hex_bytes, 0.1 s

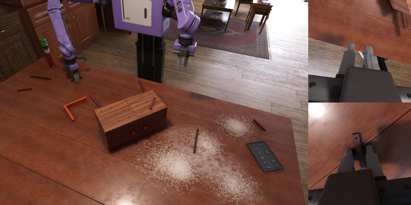R -492 771 1030, 0 100 0, -60 0 80, 26. L 149 512 798, 0 100 0, -97 0 26, 20. Base. Camera 785, 2 69 73, 100 -3 0

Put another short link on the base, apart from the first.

800800800800800800FFF800800800800800800C98800800800
